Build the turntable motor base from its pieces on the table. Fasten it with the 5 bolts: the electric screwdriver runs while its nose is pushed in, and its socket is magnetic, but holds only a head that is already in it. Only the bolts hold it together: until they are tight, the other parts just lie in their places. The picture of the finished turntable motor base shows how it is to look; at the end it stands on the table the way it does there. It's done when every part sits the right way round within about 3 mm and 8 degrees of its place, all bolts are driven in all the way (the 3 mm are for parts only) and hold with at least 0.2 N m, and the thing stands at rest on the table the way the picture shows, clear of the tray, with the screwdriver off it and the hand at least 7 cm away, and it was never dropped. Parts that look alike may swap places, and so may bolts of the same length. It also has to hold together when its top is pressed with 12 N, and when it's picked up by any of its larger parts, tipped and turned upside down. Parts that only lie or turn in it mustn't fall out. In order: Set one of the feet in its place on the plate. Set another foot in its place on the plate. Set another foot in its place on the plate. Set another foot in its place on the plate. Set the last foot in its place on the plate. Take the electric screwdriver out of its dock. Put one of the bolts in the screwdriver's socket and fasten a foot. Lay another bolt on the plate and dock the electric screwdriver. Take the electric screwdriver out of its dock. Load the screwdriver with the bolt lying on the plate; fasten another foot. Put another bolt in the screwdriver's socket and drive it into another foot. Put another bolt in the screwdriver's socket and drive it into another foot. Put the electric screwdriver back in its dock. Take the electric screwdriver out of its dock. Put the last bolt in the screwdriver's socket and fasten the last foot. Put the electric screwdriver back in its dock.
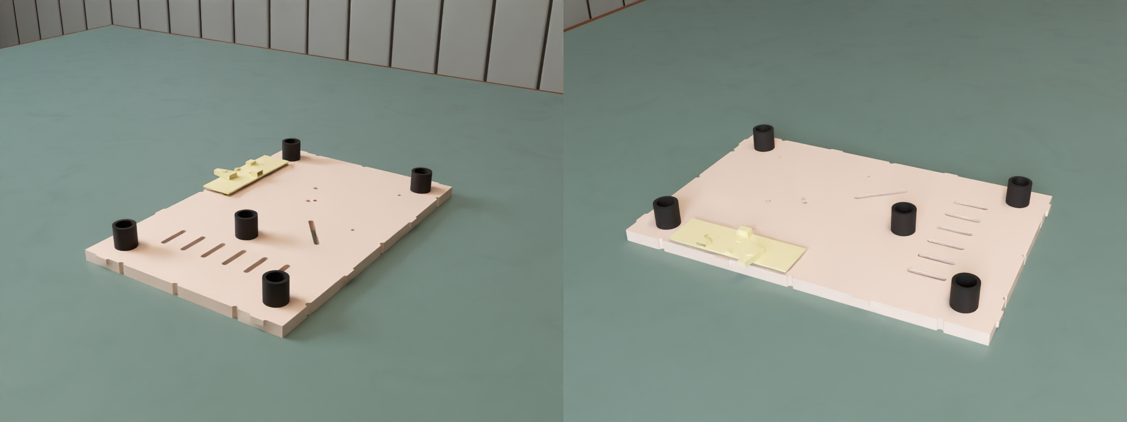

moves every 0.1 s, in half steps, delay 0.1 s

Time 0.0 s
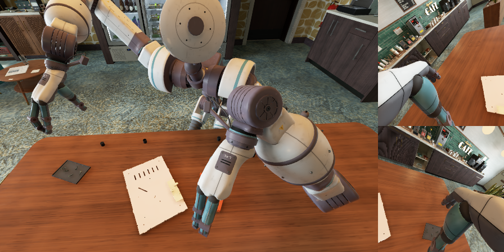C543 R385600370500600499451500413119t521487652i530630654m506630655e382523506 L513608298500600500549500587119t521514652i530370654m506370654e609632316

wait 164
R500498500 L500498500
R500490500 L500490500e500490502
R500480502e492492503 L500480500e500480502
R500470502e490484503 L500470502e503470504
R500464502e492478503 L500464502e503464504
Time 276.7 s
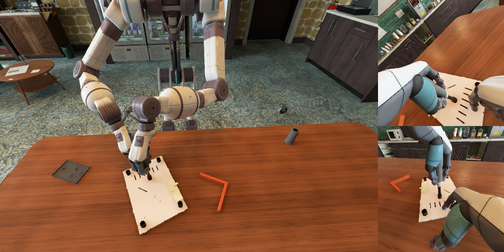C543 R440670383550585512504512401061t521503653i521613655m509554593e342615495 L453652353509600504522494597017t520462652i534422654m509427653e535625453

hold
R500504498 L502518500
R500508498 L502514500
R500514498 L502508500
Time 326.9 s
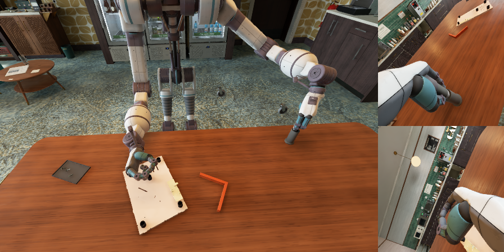C543 R464643341587480455455507411000t524549633i527568635m509556579e420649501 L640650411511599502545494589005t520456652i534420656m508441649e626600541

R500502500 Li499499500
Li499499500
Lt500500499m500498501
L498500502t500502500i500499500m500496501
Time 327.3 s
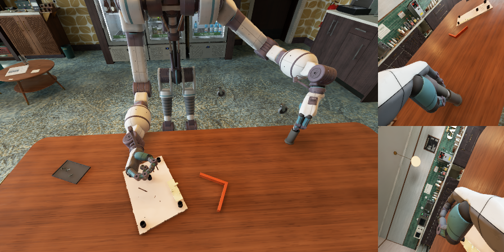C543 R464644341587480455455507411000t524549633i527568635m509556579e420649501 L640651411511599502545494589009t520458652i533417656m508440649e626600541

Lt501506500i500496499m501488502
Lt501510501i500493498m501476504
Lt501510501i500493498m501472504
Lt501506501i500497499m500475503
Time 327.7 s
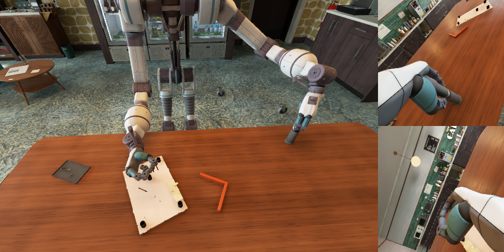C543 R464643341587480455455507411000t524549633i527568635m509556579e420649501 L640650411511599502545494589032t521467652i533411654m509418653e626600541

Li500501501m500494502
Li500504501m500504501
L500506498i500504500
L499510496503500504500m500504500
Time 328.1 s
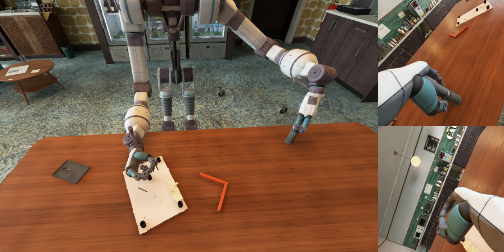C543 R464643341587480455455507411000t524549633i527568635m509556579e420649501 L640651411511599502545494589036t521469653i533413655m509413654e626600541

L497512496505498505500
Rt502510495 L499510496505498505500
L498510498
hold
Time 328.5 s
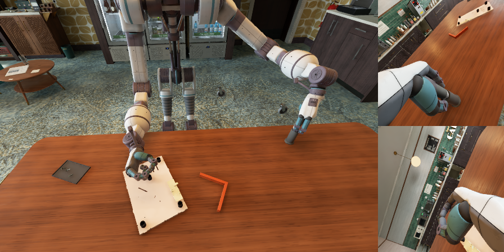C543 R463643341587480455455507411000t524549633i527568635m509556579e420649501 L640652410508600504544493589034t521469653i533414654m509415655e626600539

hold
hold
Ri501492496
hold
hold
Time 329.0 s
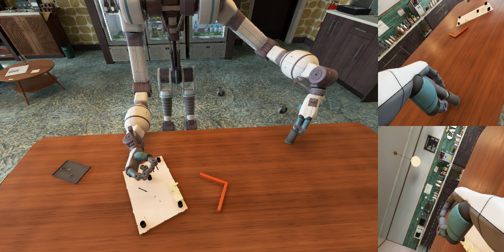C543 R463644341587480455455507411000t524549633i527568636m509556579e420649501 L639652410508600504544493589034t521469653i533414654m509415655e626600538

L502514500
L502518500
L502522502t500499501
L502526502
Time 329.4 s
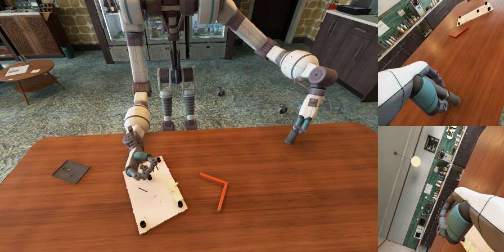C543 R463643341587480455455507411000t524549633i527568636m509556579e420649501 L639652410508600504544493589034t521469653i533414654m509415655e626600538

hold
hold
L503520504
L503516504t500497499i500501500m500502500
Li500504500m500505500
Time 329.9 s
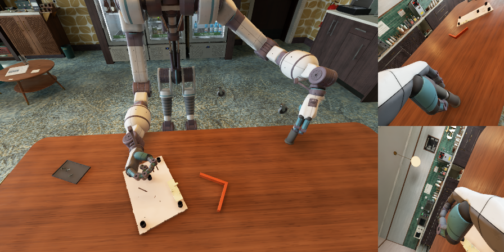C543 R463644341587480455455507411000t524549633i527568636m509556579e420649501 L639652410507600504544493589034t521469654i533415654m509415655e626600538

Lt500498499m500505500
L502516502i500504500m500505500
Lt500501500i500504500m500505500
Li500504500m500505500
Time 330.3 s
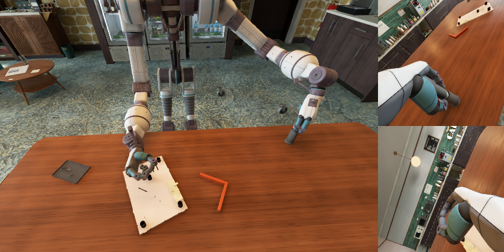C543 R463643341587480455455507411000t524549633i527568636m509556579e420649501 L639652410507600504544493589027t522468653i533419655m509421655e626600538

Li501500500m500505500
Li500499500m500505500
Lm500505500
Lm500505500
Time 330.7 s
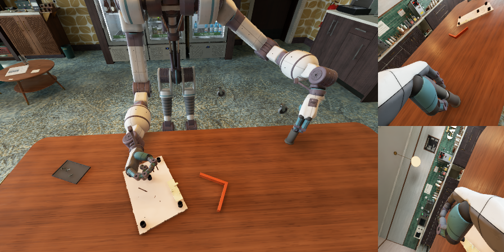C543 R463643341587480455455507411000t524549633i527568636m509556579e420649501 L639652410507600504544493589025t521469653i534419655m509427655e626600538

Lt500492499i500504499m500503498
Lt502478494i499511497m499509495
Lt503466489i498517495m499514492
Lt504466487i497517494m499516491
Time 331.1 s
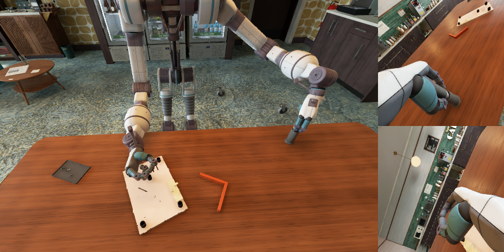C543 R463643341587480455455507411000t524549633i527568636m509556579e420649501 L640652410508600504544493589017t521464652i534421654m509430654e626601538

Lt504466487i497518494m499516492
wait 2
Lt502481494i499510497m498509496
Lt500498500i500501500m500501500
Lt500501500i500499500m500499500
hold
Lt500500499i499499499m500499499
Li499499500
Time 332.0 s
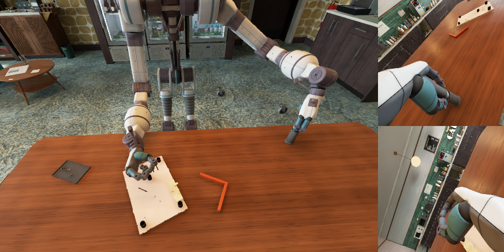C543 R463643341587480455455507411000t524549633i527568636m509556579e420649501 L640652410508600504544493589021t521466653i534419654m510429654e626600539

Lt500503500i500496500m501495500
Lt500508500i500491500m500486500
Ri502492496 Lt500513501i500489500m500477500
Lt500517501i500489500m499478500
Lt500518500i500489500
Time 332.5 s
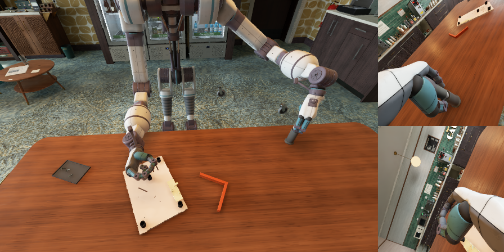C543 R463643341587480455455507411000t524549633i527568636m509556579e420649501 L639652410508600504544493589039t521473652i533411654m510416654e626600538

Rt502509495 Lt500513500i500491501m499493501
Ri501491495 Lt500503500i500496500
Lt500496500
L502510502t500498500i500498500m500497500
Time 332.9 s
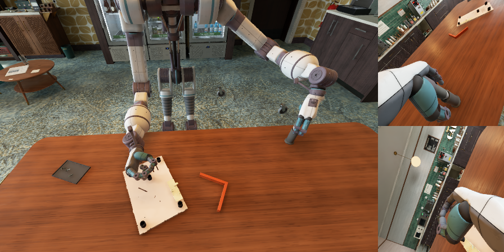C543 R463643341587480455455507411000t524550633i528568636m509556579e420649501 L639652410507600504544493589068t521489653i533400655m509401655e626600538

L502496502t500503500i500494500m500493500
L502478502t500506500i500492500m500492500
L502460502m500494500
L500442500
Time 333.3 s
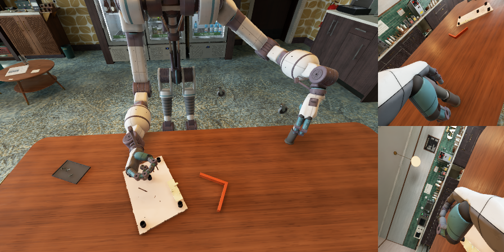C543 R464643340587480455455507411000t524550633i528568636m509556579e420649501 L640650410508600505544493589077t521491653i533393655m509394655e627599539

L500426500
L500412500
L500404500
L498410500
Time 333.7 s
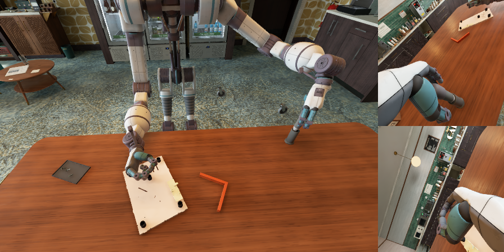C543 R463643341587480455455507411000t524550633i528568636m509556579e420649501 L640636410508600504544493589079t521492653i533392655m509392655e630594539

L500422500
L500442500
L502460500
L500478500
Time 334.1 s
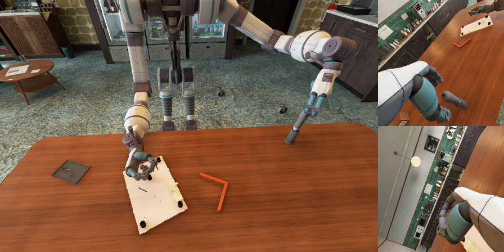C543 R464643341587480455455507411000t524550633i528568636m509556579e420649501 L640619410508600504544493589080t521492653i533392655m509392655e634588537

Rt503508495 L500490500
hold
hold
hold
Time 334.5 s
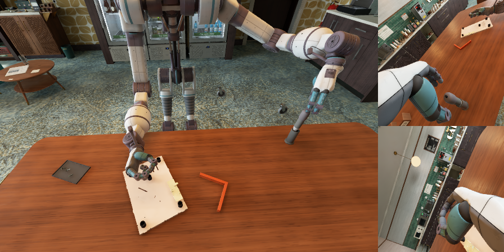C543 R464643341587480455455507411000t525550633i528568636m509556579e420649501 L640617410508600504544493589080t521492653i533392655m509392655e635587537

hold
hold
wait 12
L502492500
L506478499
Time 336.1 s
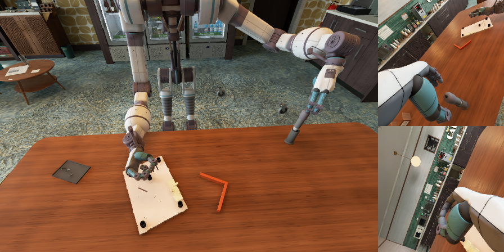C543 R464643341587480455455507411000t525550633i528568636m509556579e420649501 L640616410508600505544492589080t521492653i533392655m509392655e635587537

L510454499
L514436498502502500500
L520460499
Rt501508496 L526506498
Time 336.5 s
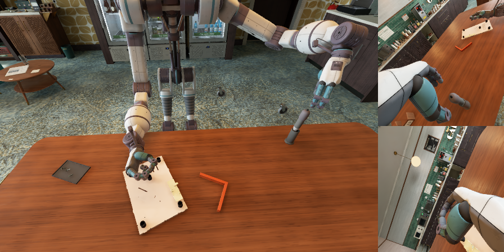C543 R464643341587480455455507411000t525550633i528568636m509556579e420649501 L642607410508600505545492589080t521492653i533392655m509392655e637583535

L524546499
L518552499
L510542499
L504530501
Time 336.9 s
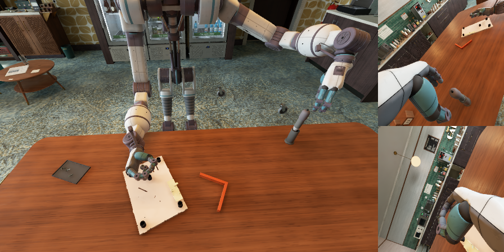C543 R464643341587480455455507411000t525550633i528568636m509556579e420649501 L646615410507600505545492589080t521492653i533392655m509392655e636584535

L500516500
hold
hold
hold
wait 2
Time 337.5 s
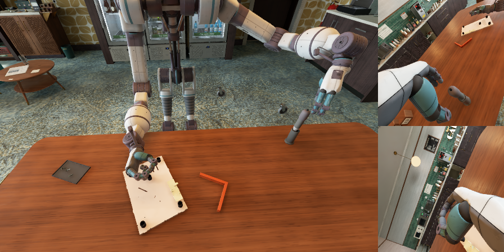C543 R464643341587480455455507411000t525550633i528568636m509556579e420649501 L647618409508600505545492589080t521492653i533392655m509392655e636585535

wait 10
L490506497502500500500t500502500i500498500m500498500
L477514495504500499500t500497500i500501500m500501500
L469530492504500501500t500495500i500505500m500505500
L469546492504500501500i500505500m500505500
L479562497i500501500m500501500
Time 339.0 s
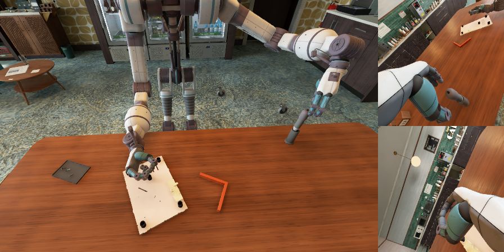C543 R464643341587480455455507411000t525550633i528568636m509556579e420649501 L643620409508599507545490589077t521490653i533393655m509393655e636585534

L490570501t500491500i500503500m500503499
L498572502t501485499i500506500m500506499
Ri501491494 L498574502t501485499i500508500m500507499
L500566500t501479497i499513499m500512498
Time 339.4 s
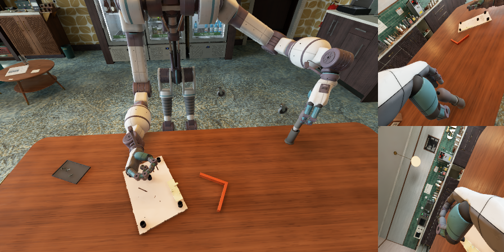C543 R464643341587480455455507411000t525550633i528568636m509556579e420649501 L640634409507599509545489589062t521481653i533398655m509398654e633590535

L498560502t499508501i501500500m500500501
Ri502491495 L498552502i501497500
L498548502t499516502
Rt500508496 L500538502t500506500i500498500
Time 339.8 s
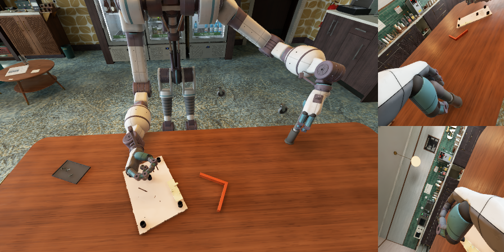C543 R464643341587480455455507411000t525551633i528565634m509556579e420649501 L640646409507599509545489589054t521477653i534403654m509402654e630595535

Rt501508496 L500526500
Rt501508496 L500516500
L500516500
L500514500
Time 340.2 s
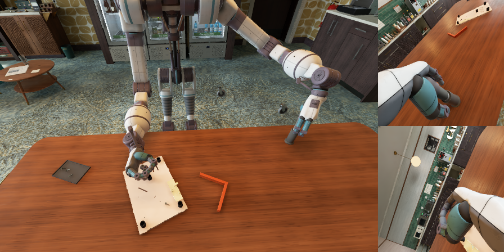C543 R464643341587480455455507411000t524551633i528565634m509556579e420649501 L640653409507599508545489589062t521483653i534401654m509401655e628598536

L500512500
hold
Lt500499500i500501500m500501500
L500504500i500505500m500505500
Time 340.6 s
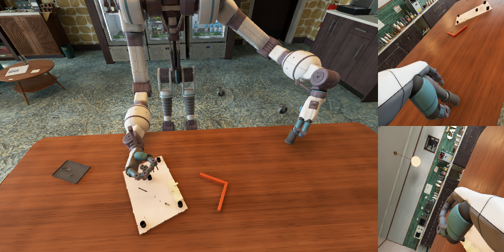C543 R463643341587480455455507411000t524551633i528565634m509556579e420649501 L639654409507599508545489589062t521483653i534401654m509401655e628598535

L502500500
Li500505500m500505500
Li500505500m500505500
Li500505500m500505500
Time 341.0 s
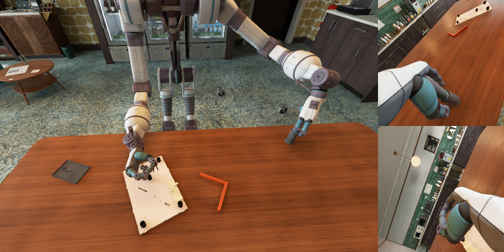C543 R464643341587480455455507411000t524551633i528565634m509556579e420649501 L640653409507599508545489589055t521483653i534408654m509407655e628598535

Li500505500m500505500
Li500505500m500505500
Li500505500m500505500
Li500505500m500505500
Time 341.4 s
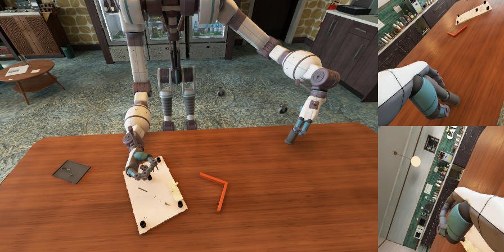C543 R464643341587480455455507411000t524551633i528565634m509556579e420649501 L640653409507599508545489589049t521483653i534413654m509413655e628598535

Li500505500m500505500
Li500505500m500505500
Li500505500m500505500
Li500505500m500505500
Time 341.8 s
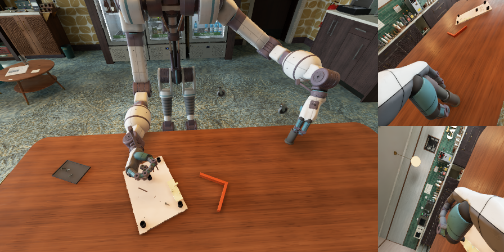C543 R463643341587480455455507411000t524551633i528565634m509556579e420649501 L640653409507599508545489589042t521483653i534420655m509420655e628598535

Li499500500m500505500
Li500499500m500505500
Lm500505500
Lm500505500
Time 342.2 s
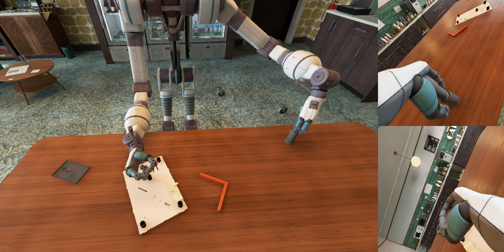C543 R463643341587480455455507411000t524551633i528565634m509556579e420649501 L640653409507599508545489589039t521482653i534419655m509426655e628598535

Lt500492500i500503499m500502499
Lt501478497i499510497m499508496
Lt503465493i498516495m499513493
Lt503467491i497518494m499517491
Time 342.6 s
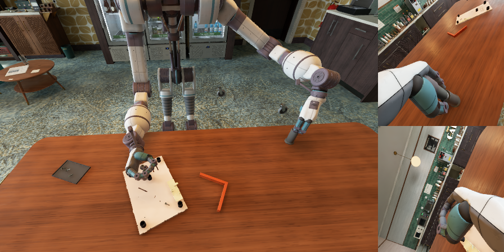C543 R463644341587480455455507411000t524551633i528565634m509556579e420649501 L640653409507599508545489589023t522469652i534422654m509429654e628598535

L500500502t502476492i497518493
Lt502473492i496523493m498518492
Lm498518492
Lt503473491
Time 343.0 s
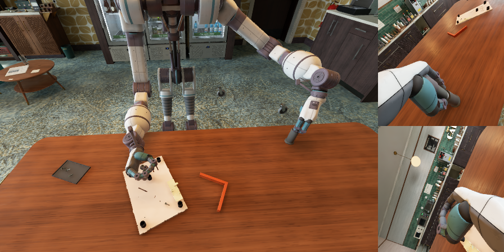C543 R464643341587480455455507411000t524551633i528565634m509556579e420649501 L640653409507599508545489589016t521466652i534423655m507434652e628598535

Lt503472491i496523491m501513493
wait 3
Lt502472491
Lm499513493
hold
Lt501472491
L501500504
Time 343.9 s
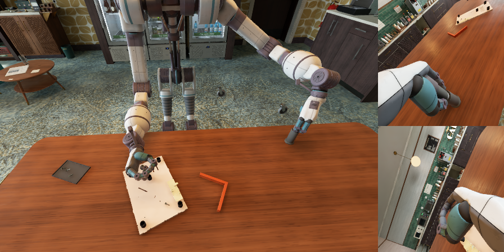C543 R463644341587480455455507411000t524551633i528565634m509556579e420649501 L640653409507599508545490589017t522466652i533424655m508434653e628598535

L501494504
L501484504
L501466504
L501446504m500513494
L501420504m500512494
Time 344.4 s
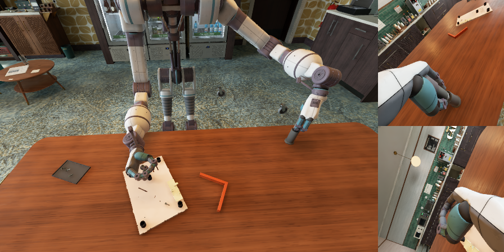C543 R464643340587480455455507411000t524551633i528565634m509556579e420649501 L640650409507599508545490589017t522466652i533424655m508434653e629597536

L500404502
L500394500t500472490
L494394499
L470406490504504499500
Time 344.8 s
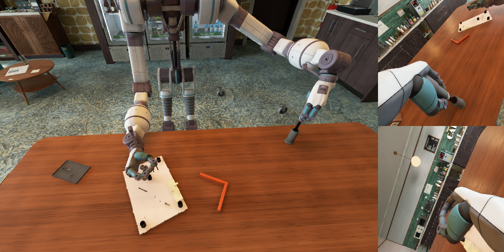C543 R464643340587480455455507411000t524551633i528565634m509556579e420649501 L639629409507599507545490589017t521467652i533424655m509434653e634589536

L442426476502508500500
L416454464502512502500
L405472459500514502500
L401480458500514500500
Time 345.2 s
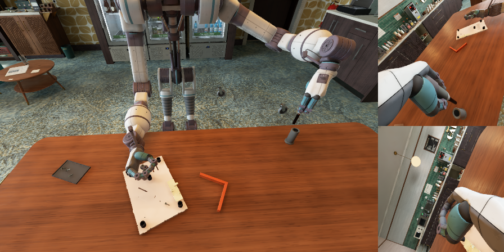C543 R464643341587480455455507411000t524551633i528565634m509556579e420649501 L624618403508599508551489585017t521467652i533425655m509434653e637584529

L403480460498514500500e498504448
L401480460498514502500
L399480458498514502500m499511494
L399478456498512502500
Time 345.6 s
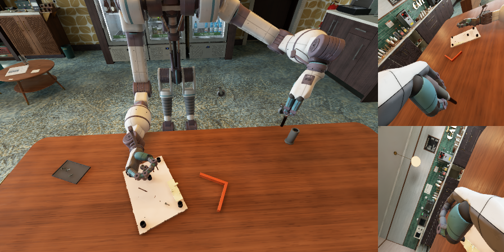C543 R464643341587480455455507411000t524551633i528565634m509556579e420649501 L607615396509599507558489580017t521467652i533425655m509434653e636584521

L399478458498514502500
L401482460500514502500e471532423
L401480460500514500500
L401478458498514500500
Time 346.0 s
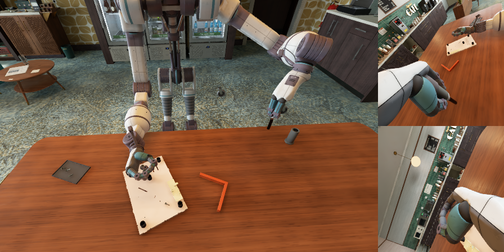C543 R464643341587480455455507411000t524551633i528565634m509556579e420649501 L587611388509599506566489575017t521467652i533425655m509434653e633588506

L401478458498514502500
L401480458498514502500
L401480458498514502500
L403480458498514500500
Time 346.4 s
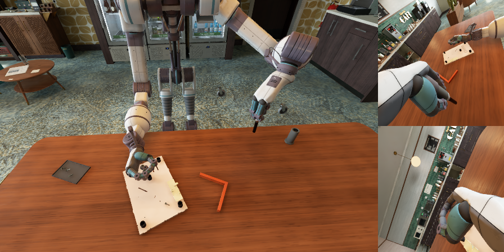C543 R464643341587480455455507411000t524551633i528565634m509556579e420649501 L567607380509599504573490568017t521467652i533425655m509434653e625593489

L403480458498512500500
L401480460500512500500m498511495
L401480460500514502500
L403482460498514502500
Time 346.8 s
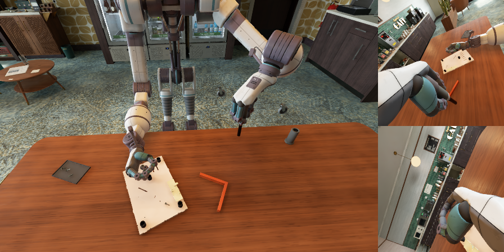C543 R464643341587480455455507411000t524551633i528565634m509556579e420649501 L547604371510599503579490561016t521467652i533425655m509435653e614596473

L403482460498514500500i497523490e434508425
L403482460498514500500
L399480460498514500500
L401480460498514500500
